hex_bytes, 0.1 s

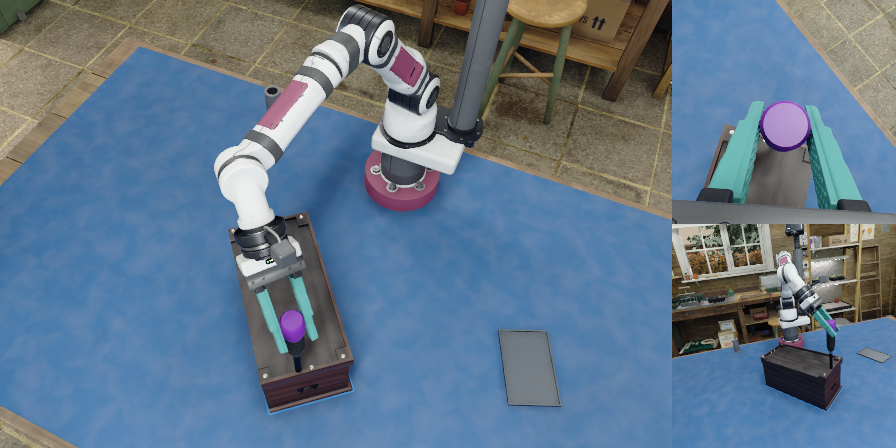R -58 767 335, 26 78 -57, -90 -1 -43, 35. Camera 1068, 0 82 57, 100 0 0

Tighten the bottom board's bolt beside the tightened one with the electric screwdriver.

7F9801804800800800B13
